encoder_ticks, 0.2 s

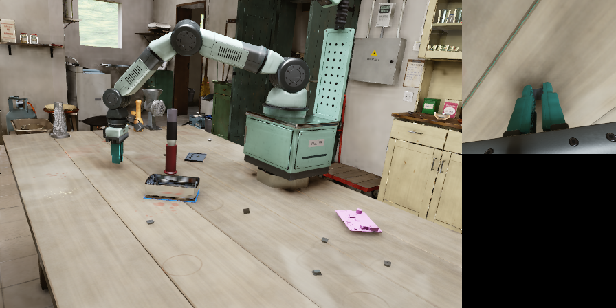R joints 25 70 -16 71 22 42 -9, 490 -363 32, 0 0 -100, 63 78 0, 14. Camera 884 850 420, -58 -77 -27, -81 58 8
2337,2842,1869,2856,2299,2525,1951,14

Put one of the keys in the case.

2317,2789,1878,2906,2278,2525,1915,10
